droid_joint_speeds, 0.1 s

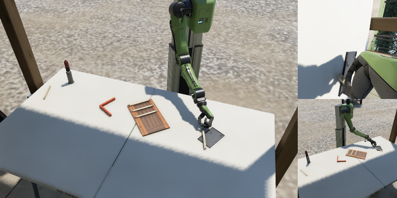R joints 20 -2 57 -22 -79, 652 -180 29, 60 -57 -56, 57 80 -20, 0, tips 18 39 106, 19 51 108, 7 43 69, -10 41 61. Torso joints 789. Base. Camera 1603 -794 1197, -73 20 -65, 27 96 -1

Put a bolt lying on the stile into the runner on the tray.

[0.08, 0.01, -0.14, -0.01, 0.12, 1.00, 0.000, 0.000, 0.000, 0.000, 0.000, 0.000, 0.000, 0.000, 0.000, 0.000, 0.000, 0.000, 0.000, 0.000, 0.000, 0.00]
